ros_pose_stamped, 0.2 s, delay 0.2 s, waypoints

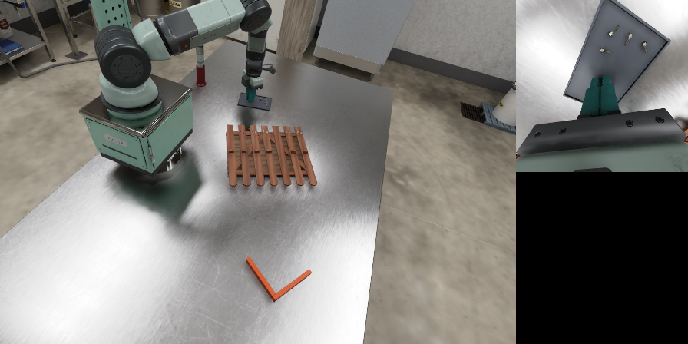R 178 476 17, 0 0 -100, 80 -59 0, 6. Camera 527 -560 773, -16 64 -75, 92 37 12
pose: {position: {x: 0.1782, y: 0.4758, z: 0.0173}, orientation: {x: -0.893, y: -0.450, z: -0.001, w: 0.000}}
gripper: {position: 0.0061}

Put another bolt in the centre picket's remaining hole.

pose: {position: {x: 0.2016, y: 0.4730, z: 0.0603}, orientation: {x: -0.909, y: -0.414, z: -0.038, w: 0.018}}
gripper: {position: 0.0000}
